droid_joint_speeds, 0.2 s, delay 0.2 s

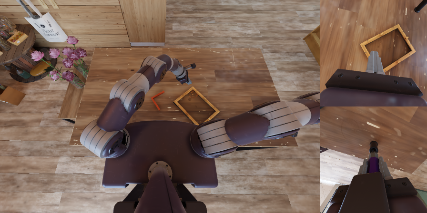R joints 75 61 23 58 0 38 -105, 192 -663 195, 0 1 -100, 50 -86 -1, 31. L joints -32 74 15 50 58 35 75, 503 -214 207, 0 -58 -82, -100 0 0, 0. Torso joints 896. Base. Head 0 68. Camera 0 -5 986, 37 0 -93, 0 -100 0

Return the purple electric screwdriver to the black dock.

[-0.01, 0.04, 0.00, -0.02, 0.00, -0.02, 0.01, 1.00, 0.00, 0.00, 0.00, 0.00, 0.00, 0.00, 0.00, 1.00, 0.000, 0.000, 0.000, 0.00, 0.00, 0.00]
